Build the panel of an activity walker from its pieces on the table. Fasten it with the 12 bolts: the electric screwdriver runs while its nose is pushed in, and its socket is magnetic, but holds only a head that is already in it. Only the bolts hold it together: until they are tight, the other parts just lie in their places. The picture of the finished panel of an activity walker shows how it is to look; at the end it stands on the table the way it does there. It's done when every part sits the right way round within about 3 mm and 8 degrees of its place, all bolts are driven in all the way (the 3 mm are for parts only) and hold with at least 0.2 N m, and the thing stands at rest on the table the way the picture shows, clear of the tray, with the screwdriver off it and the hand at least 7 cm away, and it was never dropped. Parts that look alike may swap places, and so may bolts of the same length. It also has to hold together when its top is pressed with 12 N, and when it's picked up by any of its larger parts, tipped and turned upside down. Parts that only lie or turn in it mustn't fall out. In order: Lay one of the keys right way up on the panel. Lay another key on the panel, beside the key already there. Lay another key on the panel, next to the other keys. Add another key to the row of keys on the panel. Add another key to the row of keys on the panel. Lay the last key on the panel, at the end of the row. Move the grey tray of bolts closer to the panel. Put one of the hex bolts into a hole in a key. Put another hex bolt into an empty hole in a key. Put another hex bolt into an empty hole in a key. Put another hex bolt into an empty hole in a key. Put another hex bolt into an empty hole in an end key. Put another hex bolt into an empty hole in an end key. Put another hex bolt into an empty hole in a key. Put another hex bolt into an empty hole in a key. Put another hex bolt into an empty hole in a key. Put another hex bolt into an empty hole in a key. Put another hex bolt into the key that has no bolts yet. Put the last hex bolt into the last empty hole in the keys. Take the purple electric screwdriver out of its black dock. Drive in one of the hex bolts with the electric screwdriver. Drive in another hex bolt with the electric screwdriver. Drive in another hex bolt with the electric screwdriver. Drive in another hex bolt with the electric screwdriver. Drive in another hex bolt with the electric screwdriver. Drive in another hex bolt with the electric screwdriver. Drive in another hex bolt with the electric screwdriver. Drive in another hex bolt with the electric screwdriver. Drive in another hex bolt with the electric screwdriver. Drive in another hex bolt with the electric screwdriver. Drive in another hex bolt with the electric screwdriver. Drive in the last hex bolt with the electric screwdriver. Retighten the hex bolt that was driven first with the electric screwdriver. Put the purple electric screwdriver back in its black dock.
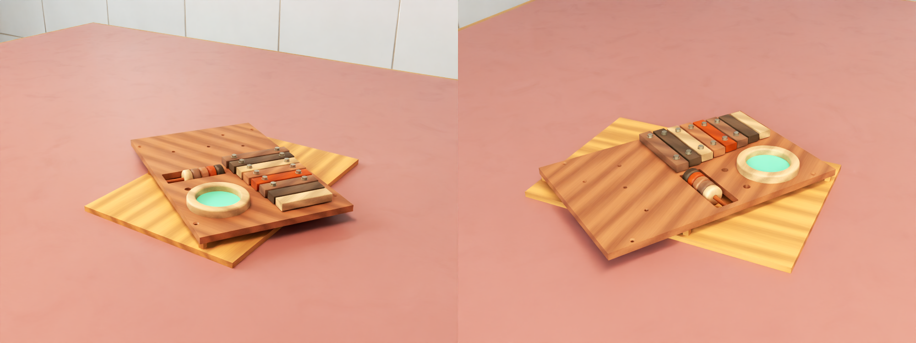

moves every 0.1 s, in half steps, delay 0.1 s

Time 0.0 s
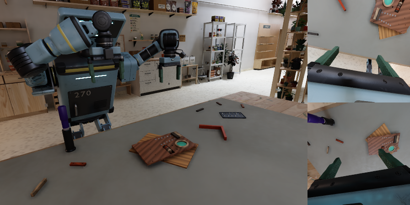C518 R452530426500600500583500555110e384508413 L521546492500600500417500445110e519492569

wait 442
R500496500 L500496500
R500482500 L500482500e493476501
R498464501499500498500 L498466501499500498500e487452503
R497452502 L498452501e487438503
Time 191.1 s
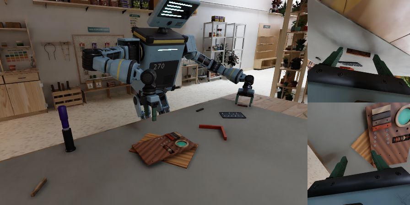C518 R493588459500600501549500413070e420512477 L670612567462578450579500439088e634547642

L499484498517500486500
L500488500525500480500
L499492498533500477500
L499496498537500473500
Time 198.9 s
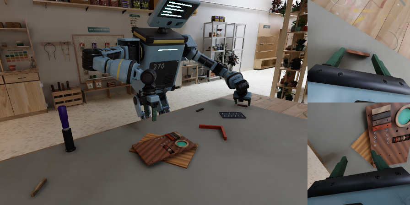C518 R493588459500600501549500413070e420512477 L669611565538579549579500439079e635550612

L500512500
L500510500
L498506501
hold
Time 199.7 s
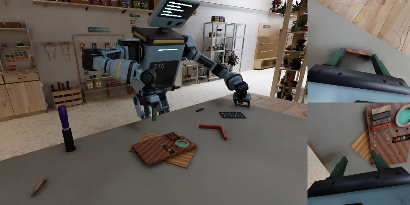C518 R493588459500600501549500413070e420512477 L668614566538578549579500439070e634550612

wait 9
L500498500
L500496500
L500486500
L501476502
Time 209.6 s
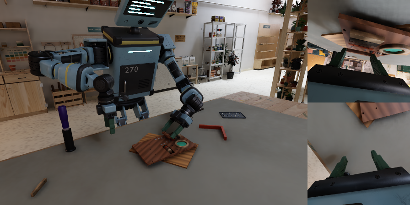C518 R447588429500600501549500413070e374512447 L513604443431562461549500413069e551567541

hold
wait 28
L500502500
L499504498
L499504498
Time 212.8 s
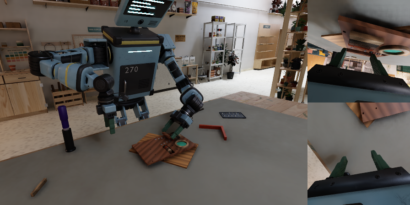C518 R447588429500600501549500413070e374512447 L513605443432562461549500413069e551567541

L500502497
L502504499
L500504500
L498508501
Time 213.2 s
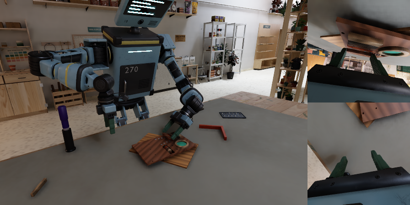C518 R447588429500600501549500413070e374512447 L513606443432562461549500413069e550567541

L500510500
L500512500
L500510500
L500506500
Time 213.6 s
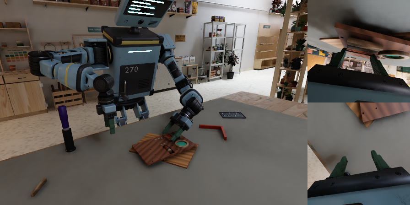C518 R447588429500600501549500413070e374512447 L513608443431562461549500413069e549567541

hold
L500502500
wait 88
L500502500500502500514
L500502500500502500505
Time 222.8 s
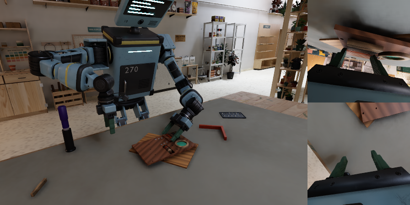C518 R447588429500600501549500413070e374512447 L513609443431561462549500413078e549567541

hold
L499498498
L499496498
L500490500
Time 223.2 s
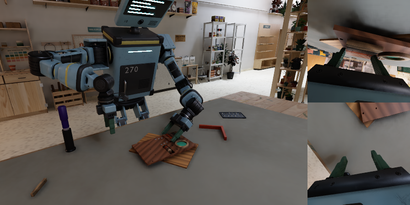C518 R447588429500600501549500413070e374512447 L513608443431561462548500413074e549567540

L501482502
L501474502
L500466500
L499464498
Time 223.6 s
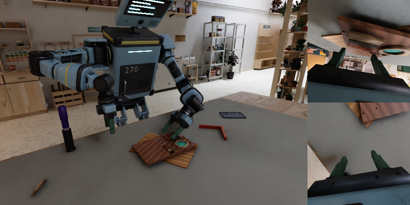C518 R447588429500600501549500413070e374512447 L513603443431561462548500413074e551566541

L500466500e516490500
L500474500
L500482500
L498492501500500500500
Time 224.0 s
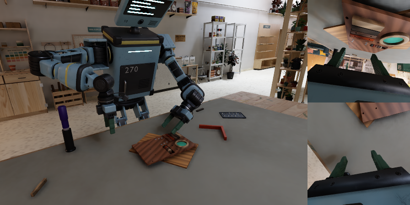C518 R447588429500600501549500413070e374512447 L513597443431562462549500413074e553565541

hold
hold
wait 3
B500499500
B500494500
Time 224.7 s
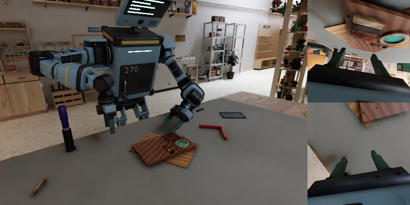C518 R447588429500600501549500413070e374512447 L513596443431562461549500413074e553565541

B500486500
B500479500
B500473500
B500470500
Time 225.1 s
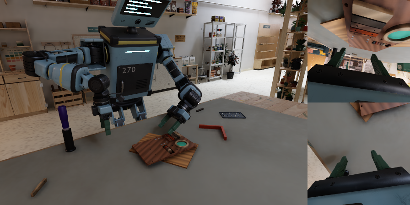C518 R440588424500600501549500413070e367512442 L506597438431562461549500413074e546565536

B500468500
B500469500
B500472501
B500476501
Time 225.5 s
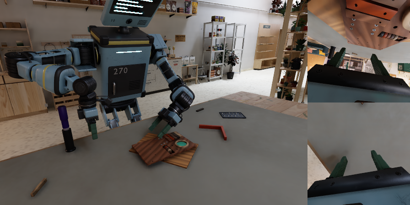C518 R429588417500600501549500413070e358512436 L495597431431562462549500413074e537565531

B500481500
B500488500
hold
hold
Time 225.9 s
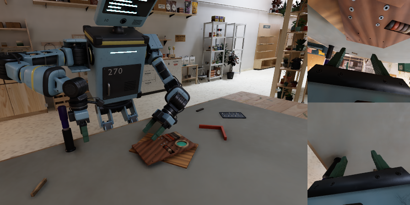C518 R423588413500600501550500413070e351512431 L489597427431562461549500413074e530565526

hold
hold
hold
hold
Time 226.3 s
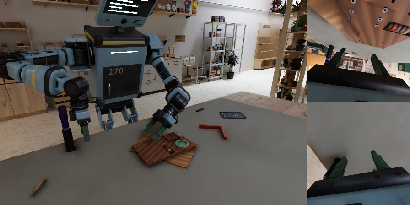C518 R424588414500600501550500413070e352512431 L490597428431562461549500413074e530565526

hold
hold
hold
hold
hold
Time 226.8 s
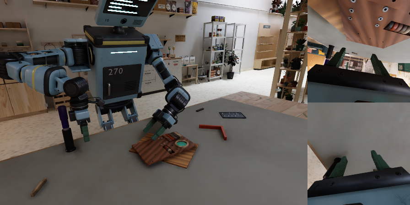C518 R424588414500600501550500413070e352512431 L490597428431562461549500413074e530565526

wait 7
R500500500500500500520
R499500498500504500500 L500498500
R498500497500508500500 L500496500
R495502494500516503500 L500490500
R493504491498524504500 L501484502
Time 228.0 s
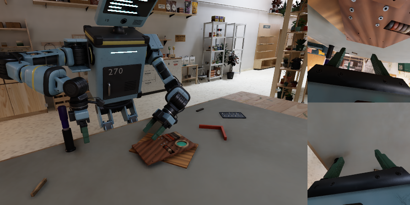C518 R424588413500600501547500412090e351512431 L490596428431562461549500413074e530565526

R490506487498534504500 L508480507502500499500
R488508484498542504500 L515478516503500495500
R488508482499548506500 L528478529505500491500
R488506482499550506500 L541482542506500488500
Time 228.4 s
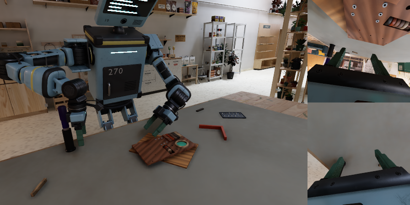C518 R421589410497600500524500403090e352513431 L492592429433563462549500413074e533564527

R485506481499550508500 L553486555509500485500
R485506481501550507500 L564492564511500481500
R485508481501550507500e509498495 L569498571512502480500
R484508480501552507500 L571500574512502480500
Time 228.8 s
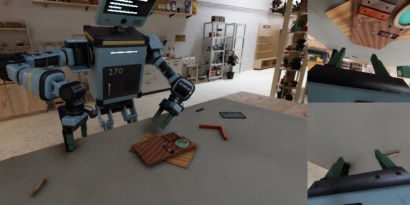C518 R418591406492600502480501402090e354514430 L505589443442575467549499413074e545562538

R485506481502552506500 L571500574511500479500
R485506481502550506500 L571500574513500477500e550478550
R485506481504550505500 L570500575514502479500
R487506480504550505500 L571500574514502479500
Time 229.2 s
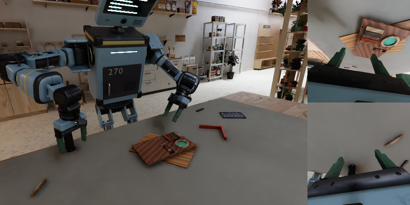C518 R415592402489599507448500415090e355514430 L518589458454584473549499413074e553559547

R484506480505550506500 L571500574512500480500
R484504480504550505500 L571500574512500480500
R485504481505550503500 L571500574514500479500
R485504481505550503500 L570498572513500477500
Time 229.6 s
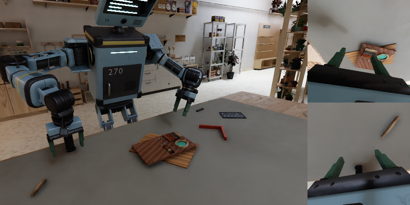C518 R412594397490598516417500445090e356516429 L536588476469594483549500413074e563553562

R485504481505550503500e504498499 L570500572513502477500
R485504478507550502500 L570502575514502479500
R485504478506552501500 L570502575512500480500
R485506481506552501500 L569502571512500480500
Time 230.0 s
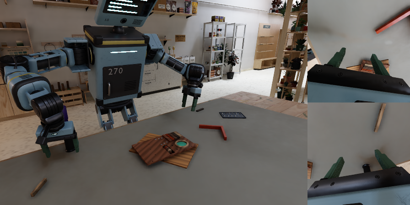C518 R408595392496597524402500481090e357517429 L551588493485599492548500412074e568546574

R484502480506550501500 L561500561511500481500
R485504481507550499500 L548500548509500485500e514470537
R485506481506550498500 L533500535505500491500
R485504481506550498500 L521498524504500492500
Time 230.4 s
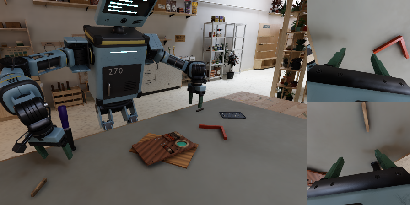C518 R405596388506596529402500520090e356518430 L563589505498600499548500412074e571540583

R485504481509550495500 L513498513
R485508481511548494500
R485508481512548493500 L500500500
R487508480514548492500
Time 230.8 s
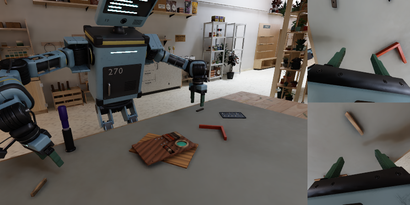C518 R402597384521593531416500555090e355520431 L565588508500600500548500412074e571539584

R485510481513548487500
R486512483512548486500
R486510483510546484500
R486510483510546484500
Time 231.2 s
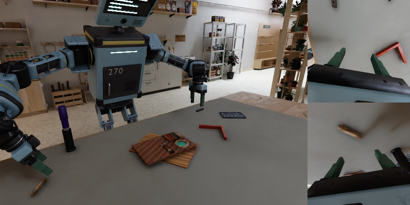C518 R399599380540587528442500581090e352523433 L565588508500600500548500412074e571539584

R485510481509548483500
R485510481508548481500e472504517
R486512483505546481500
R488512484502542483500
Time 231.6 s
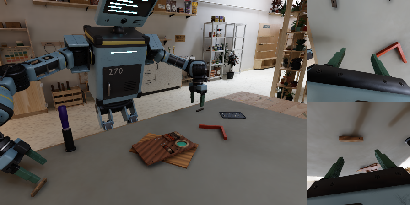C518 R396601376560579516475499597090e347525436 L565588508500600500548500412074e571540584

R489514486500536484500
R491516489500530487500
R494518492501520492500
R496516495499512496500
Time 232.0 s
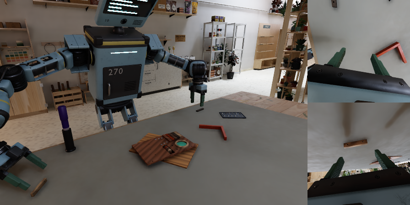C518 R394605373570572500500500600090e343527439 L565588508500600500548500412074e571540584

R500512497
R500508500
R501506502500500500500
hold
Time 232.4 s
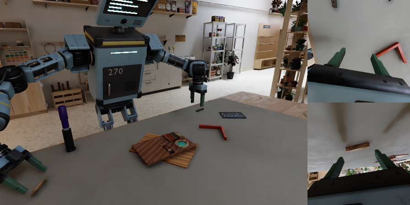C518 R393607373571571497504500600090e343528439 L565588508500600500548500412074e571540584

hold
hold
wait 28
R500500500500500500491
R499502498
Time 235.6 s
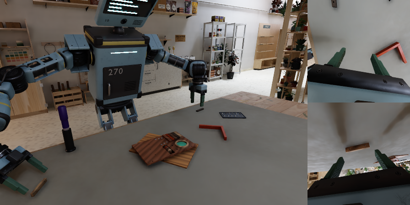C518 R393607373571571497504500600085e343528439 L565588508500600500548500412074e571540584

R497506500
R497510500
R498516501
R498520501
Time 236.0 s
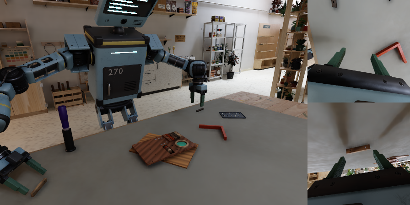C518 R393609372571571497504500600081e344530439 L565588508500600500548500412074e571540584

R498520501500498500500
R500518500
R500514500
R500508500
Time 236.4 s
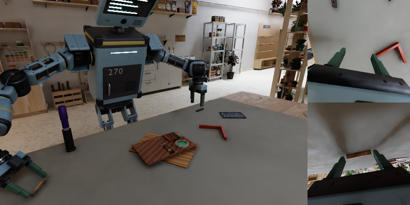C518 R393613373571571498503500600081e346532439 L565588508500600500548500412074e571540584

R499504498
R500502500
hold
R500500500500500500479
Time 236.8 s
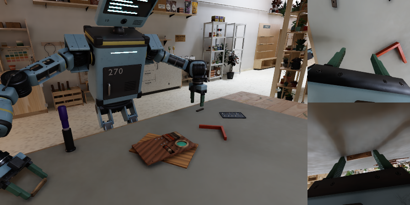C518 R393614373571571498503500600081e347533438 L565588508500600500548500412074e571540584

hold
hold
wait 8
R500498500
R500496500
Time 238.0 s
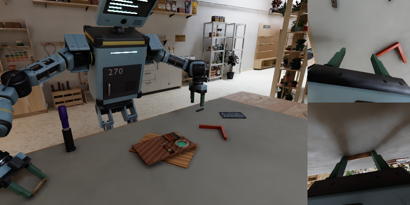C518 R393614372571571498503500600071e347533438 L565588508500600500548500412074e571540584

R500488500
R500480500
R498468501
R500454500
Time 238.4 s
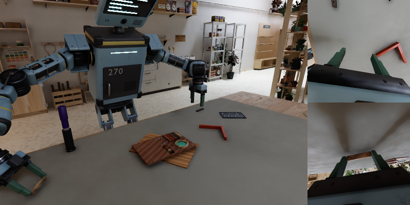C518 R393610373571571498503500600071e344530439 L565588508500600500548500412074e571540584

R499446498
R500448500
R500456500
R500470500
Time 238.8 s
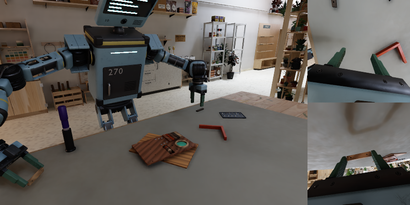C518 R393599372571571498503500600071e339524441 L565588508500600500548500412074e571540584

R500484500
hold
hold
hold
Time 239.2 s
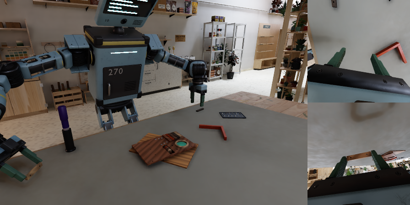C518 R393596372571571498503500600071e338523441 L565588508500600500548500412074e571540584

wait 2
B499501500
B493506500
B482514500
B473521500
B468525500
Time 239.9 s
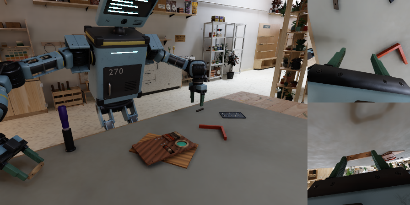C518 R393597376571571498503499600071e339523445 L566588511500600501548501412074e571540589

B468525500
B475519500
B486511500
hold
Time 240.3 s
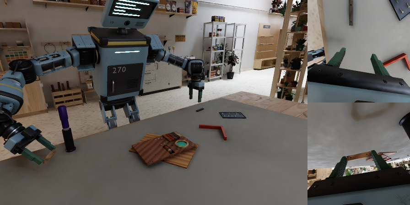C518 R394596395571571498503500600071e340523464 L567588531500600500548500412074e573540607

hold
hold
hold
hold
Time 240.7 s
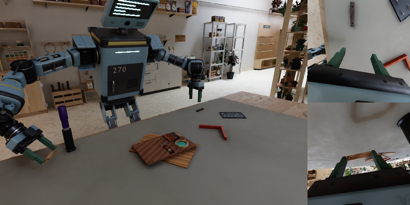C518 R394597394571571498503500600071e340523463 L567588529500600500548500412074e573540606

hold
hold
hold
hold
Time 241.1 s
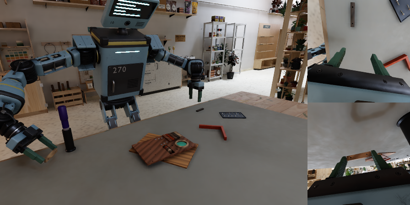C518 R394596394571571498503500600071e340523463 L567588530500600500548500412074e573540606

hold
hold
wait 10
R500498500
R500494500
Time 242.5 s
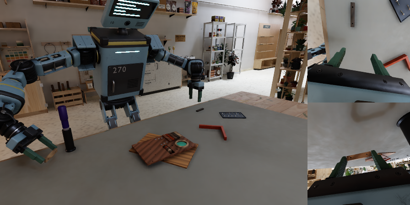C518 R394596395571571498503500600071e340523463 L567588530500600500548500412074e573540606

R500488500
R501484502
R505480503500494503500
R511478504499488506500
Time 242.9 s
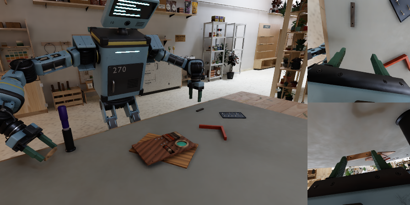C518 R395594395570571498502500600071e339521464 L567588530500600500548500412074e573540606

R523482507500480510500
R531486511500474516500
R537494514498466520500
R544500516496460521500
